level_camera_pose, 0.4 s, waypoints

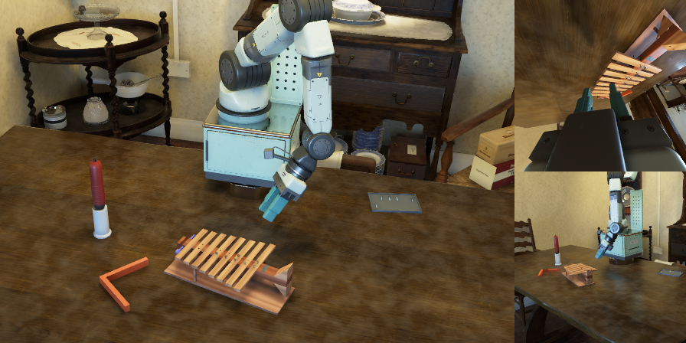R 61 941 1372, -54 82 -20, 21 -10 -97, 33. Camera 1072, 2 51 86, 100 -4 0
R515735593446582480521490403033

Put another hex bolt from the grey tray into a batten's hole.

R541736612470595493486488402039
